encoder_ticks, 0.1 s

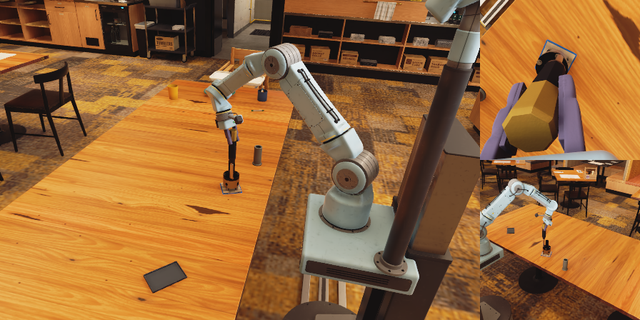R joints 25 42 -4 87 -22 86 -27, 508 -232 251, -32 18 -93, 47 88 1, 30. Torso joints 576. Base. Camera 219 992 881, 17 -85 -49, -97 -22 4
2331,2525,1998,3039,1802,3027,1736,30,576,0,0,2048

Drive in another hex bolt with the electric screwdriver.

2316,2532,1975,3044,1812,3020,1733,20,576,0,0,2048
